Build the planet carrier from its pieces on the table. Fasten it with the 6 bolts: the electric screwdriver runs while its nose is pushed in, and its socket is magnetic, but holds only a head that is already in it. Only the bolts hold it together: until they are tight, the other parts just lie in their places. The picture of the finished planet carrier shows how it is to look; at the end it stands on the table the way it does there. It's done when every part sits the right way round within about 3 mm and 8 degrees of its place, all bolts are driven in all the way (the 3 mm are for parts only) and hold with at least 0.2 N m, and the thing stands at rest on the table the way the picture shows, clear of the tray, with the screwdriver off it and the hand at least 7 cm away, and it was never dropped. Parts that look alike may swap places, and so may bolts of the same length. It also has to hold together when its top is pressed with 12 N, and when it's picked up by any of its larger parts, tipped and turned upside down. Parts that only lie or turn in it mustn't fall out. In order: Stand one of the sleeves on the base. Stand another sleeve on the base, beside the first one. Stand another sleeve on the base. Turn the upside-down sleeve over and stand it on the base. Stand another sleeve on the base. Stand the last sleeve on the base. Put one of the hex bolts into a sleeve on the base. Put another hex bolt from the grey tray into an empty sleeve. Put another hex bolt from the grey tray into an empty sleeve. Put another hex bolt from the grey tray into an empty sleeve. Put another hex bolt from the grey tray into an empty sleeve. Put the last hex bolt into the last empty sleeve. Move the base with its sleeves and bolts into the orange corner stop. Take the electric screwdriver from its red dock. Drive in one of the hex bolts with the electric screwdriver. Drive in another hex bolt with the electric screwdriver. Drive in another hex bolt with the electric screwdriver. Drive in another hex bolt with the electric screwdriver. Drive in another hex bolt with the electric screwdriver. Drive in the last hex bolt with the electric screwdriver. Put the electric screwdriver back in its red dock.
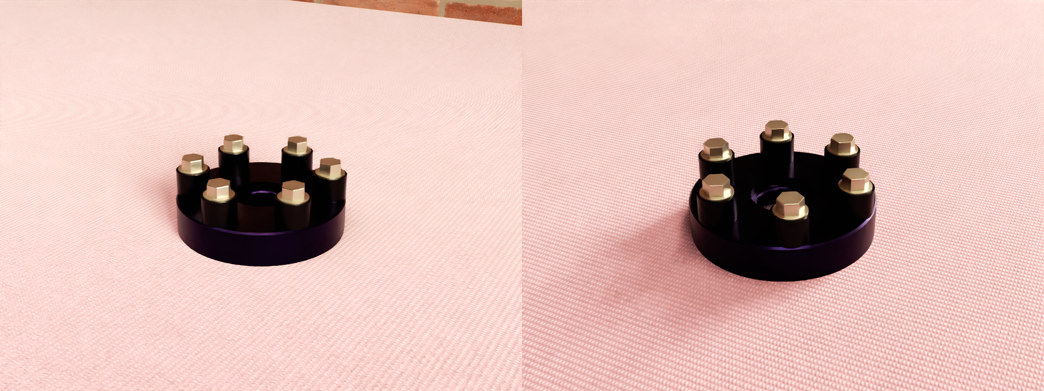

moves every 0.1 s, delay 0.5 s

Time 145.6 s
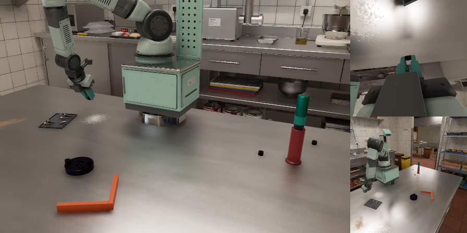C522 R403608581514584553403500526015e405481528

R495502439486495502500
R497504439485494502500
R499506440485494501500
R502507442484495501500
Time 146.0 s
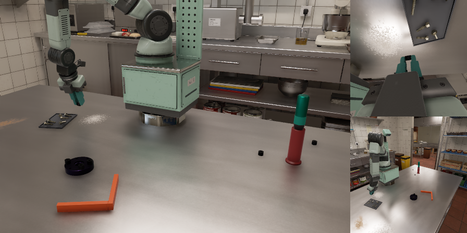C522 R398607556507593537402500518015e411472529

R504508441483494501500
R506510445482494501500
R507513450481493500500
R505515461480493500500
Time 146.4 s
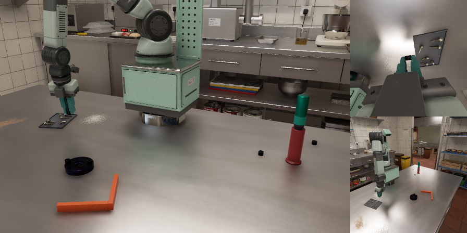C522 R396608531502598518401500511015e412470529

R503516472481493499500
R502515485486495499500
R501514494491497499500
R501510499495499500500
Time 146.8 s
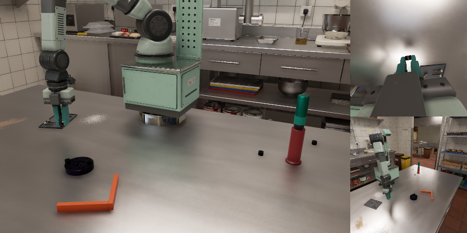C522 R398611506500600495400500502015e410474528

R500506500498500500514
R500502501500500500506
hold
hold
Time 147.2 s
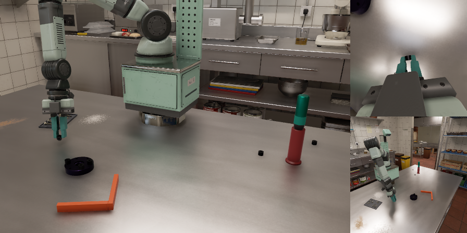C522 R400617494503595470400501493015e402483534

hold
R500500500505500501500
R500500500512500501500
R500499500517500501500
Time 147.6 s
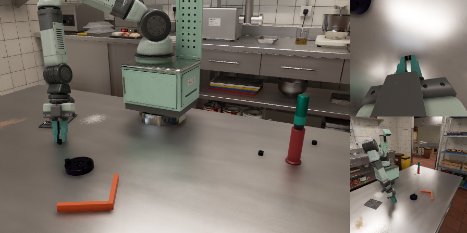C522 R400620493503594466400501492018e399486536

R499498500519500502500
R499498500520500502500
R500498500520500502500
R500498500520500502500
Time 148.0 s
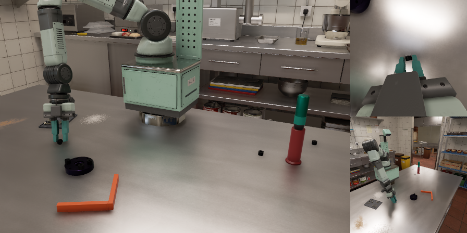C522 R400620494503595469400500492021e400486534

R500498499520500502500e516508471
R500499499520500501500
R501499500520500501500
R501499500520500502500
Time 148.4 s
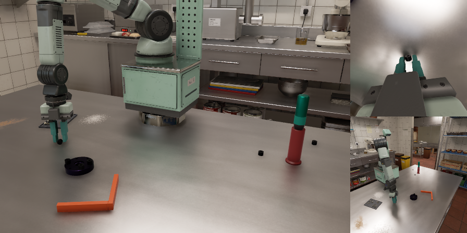C522 R399619494501600494400500492021e410482517

R500499500520500502500
R500499500520500502500
R500499499520500502500
R500499499520500502500
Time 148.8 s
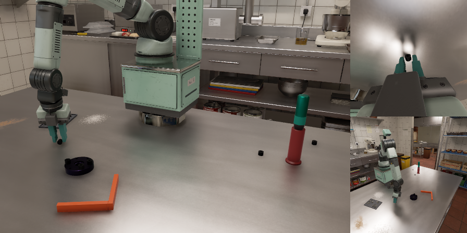C522 R399619494499597523400501492021e417485505

R500499500520500502500
R500500499520499501500
R500500499520499501500
R501500500518500502500
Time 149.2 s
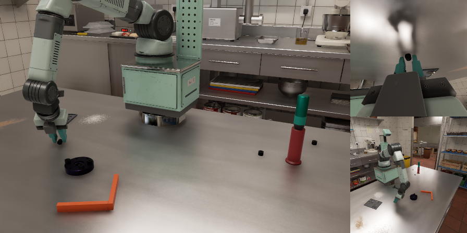C522 R400618494496587550400500492021e422494494

R501500500516500502500
R500500500511500501500
R500500500505500500500
hold
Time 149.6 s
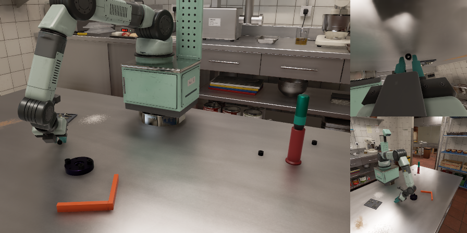C522 R400617493494568573400501492021e427507485

hold
hold
hold
hold
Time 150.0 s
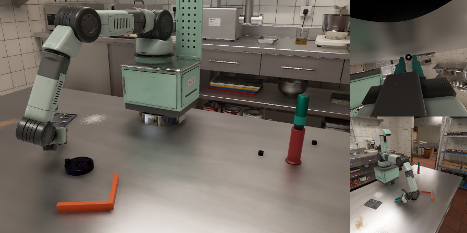C522 R400617493493551586400500492021e430521481

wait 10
R500501499
R499502498
R499502498
R499502499
R499502500
R499502500
hold
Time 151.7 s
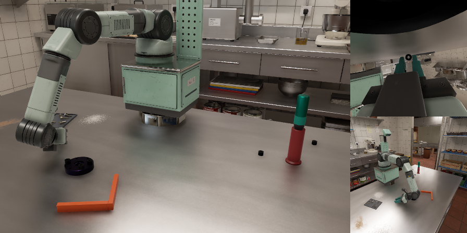C522 R400617493493550586400501492021e430521481

R500500500
hold
hold
hold
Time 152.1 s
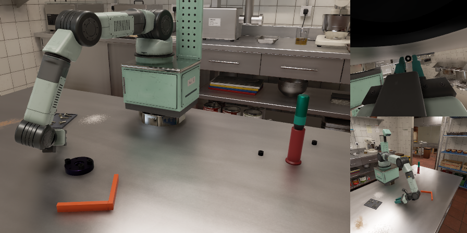C522 R399618492493550587400501492021e430523481

hold
hold
R500500500500500500479
hold
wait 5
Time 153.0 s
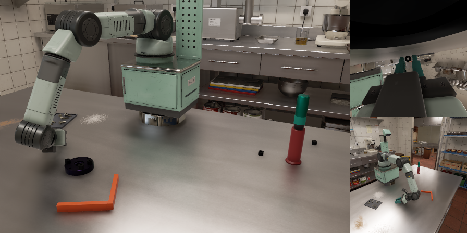C522 R399618492493550587400501492021e430523481

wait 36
R500498500499500500500
R501494500496499500500
R501490499491497499500
R503488496486496498500
R505488493482496498500
R507489491481495498500
R508490488481495497500
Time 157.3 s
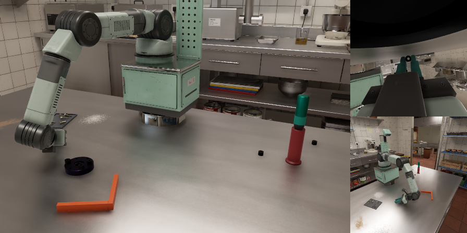C522 R399618492493550586400501492015e430522481

R510492486481495496500
R512493485481495496500
R513494483482495496500
R513494481482496496500
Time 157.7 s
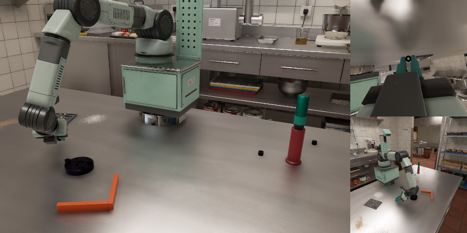C522 R401614491490565575401500487015e430507483

R515495480481495495500
R515496480481495495500
R515498479482495494500
R515498479482495494500
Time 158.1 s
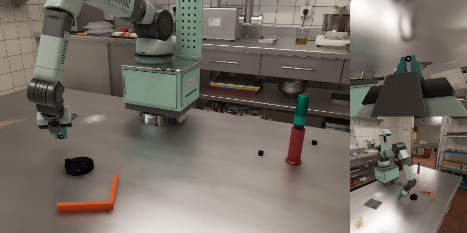C522 R405610485489584553402500479015e430490489

R515499480482495494500
R515500480481495493500
R514501482482495493500
R513502483482495493500
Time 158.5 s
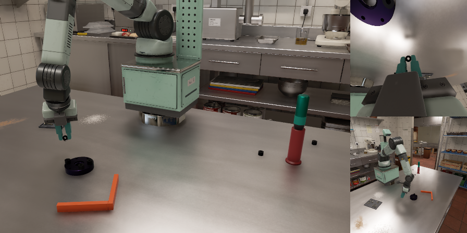C522 R411608477491595529404500472015e430480496

R512503484482495492500
R509504487483495492500
R507505489482495491500
R506506492483495491500
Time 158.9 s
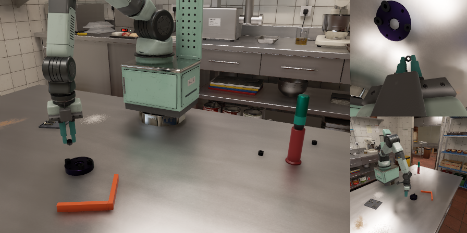C522 R417608469499600503406500465015e426476503

R504506494484496492500
R502505496488497494500
R501502499493498496500
hold
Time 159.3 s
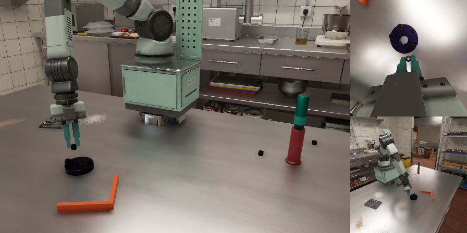C522 R422609462510597478409500458015e416479511

R500500500
hold
hold
hold
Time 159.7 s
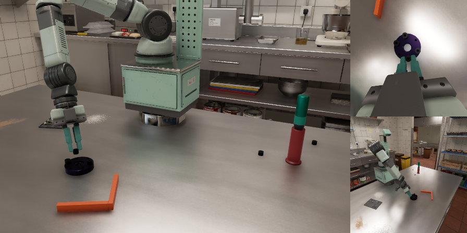C522 R424611459523588458412500453015e401491526

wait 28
R500501500
R500504500
R500508501
R499509501
R499507500
R500505500
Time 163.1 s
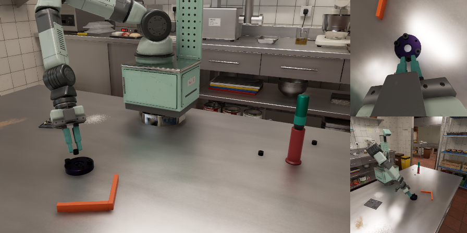C522 R424612459524587457412501452015e399493528

R501503500
R500502500
R500502500500500500515
hold
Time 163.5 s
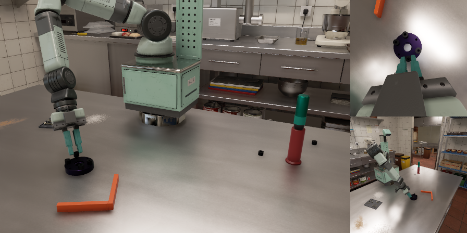C522 R424614459525587457412501452015e398495528

hold
hold
R500499500
R499494501
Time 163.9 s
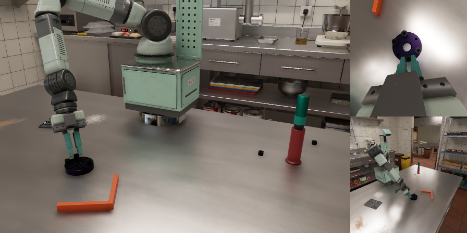C522 R424616459524587457412501452015e398496527

R498488503
R498486504
R498487503
hold
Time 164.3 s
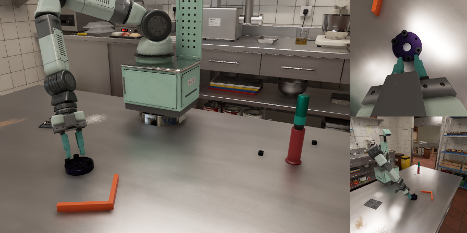C522 R424616459524587457412501452030e398496527

R500497500
hold
R500500500
hold
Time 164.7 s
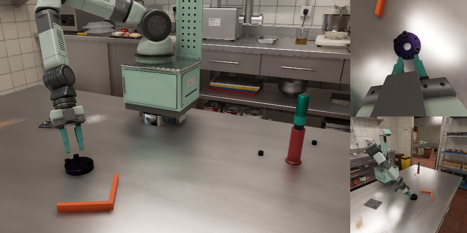C522 R423612460524587457412501452030e398493529

hold
hold
hold
hold
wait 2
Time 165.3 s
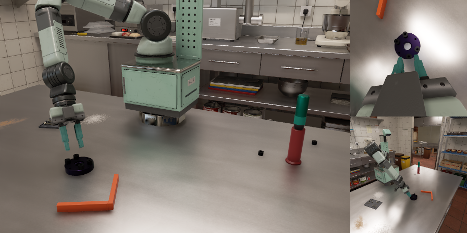C522 R423610461524587457412501452030e399492531

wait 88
R501498500501500501500
R505493501504498502500
R513487501507495504500
R528486503509493506500
R543487505510493506500
R552489506509494506500
R554491507508494506500
R556493509507494505500
R556495510507495505500
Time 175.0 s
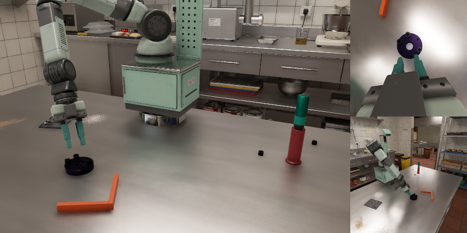C522 R426608461523590462414501449030e403486527

R557496510506496504500
R557497511506496504500
R554498512505496504500
R556498512505496504500
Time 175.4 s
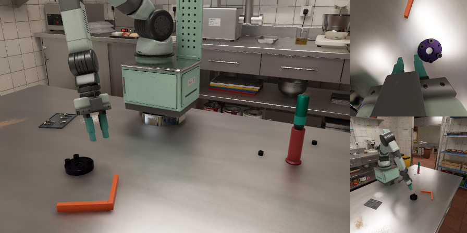C522 R445603463518595475419500441030e426471507

R555499512505496504500
R556500513505496504500
R555500513505496504500
R554500513504496504500
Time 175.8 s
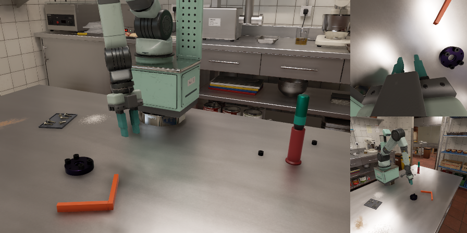C522 R468601468513598485423500436030e454464496

R555500515504496504500
R555501516504496504500
R555501515503496503500
R555501514502496502500
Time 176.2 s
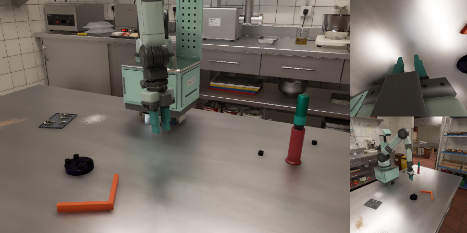C522 R492600473507599492427500432030e481462493

R556501514501497501500
R555502514500497500500
R556502516500496499500
R555502516500496499500
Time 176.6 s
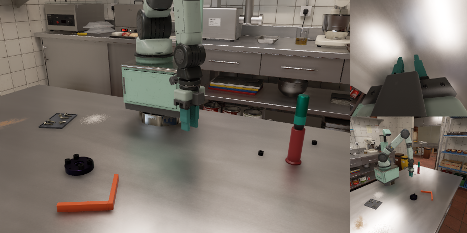C522 R514601479501600499430500428030e504463497

R555502515500496500500
R554503514500496500500
R556504513500496500500
R555505512500496499500
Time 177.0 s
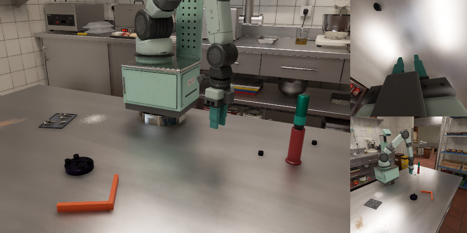C522 R538601485499600500434499425030e521465504

R555505512500496499500
R555506511500496500500
R556507508500496500500
R555508505500495500500
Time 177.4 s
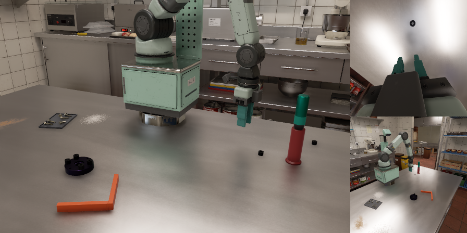C522 R561602492499600500439500421030e534469512

R555509502500495499500
R553510498500495499500
R550512494500494499500
R542514490500494499500
